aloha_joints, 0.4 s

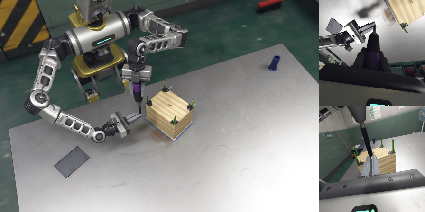R joints 92 37 -128 88 -142 -52 41, 464 -18 963, 0 100 -1, 100 0 0, 3. L joints 102 13 -67 84 89 -102 34, 468 -14 1139, 25 -19 -95, 62 79 0, 34. Torso joints 386. Base. Camera 1176 -326 2148, -49 29 -82, 52 85 -1
[1.774, 0.224, -1.166, 1.473, 1.547, -1.773, 0.597, 0.31, 1.610, 0.645, -2.235, 1.537, -2.478, -0.914, 0.721, 0.03, 0.386, 0.000, 0.000, 0.000]

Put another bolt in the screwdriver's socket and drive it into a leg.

[1.768, 0.227, -1.169, 1.481, 1.545, -1.770, 0.597, 0.21, 1.596, 0.637, -2.235, 1.520, -2.480, -0.928, 0.717, 0.15, 0.386, 0.000, 0.000, 0.000]
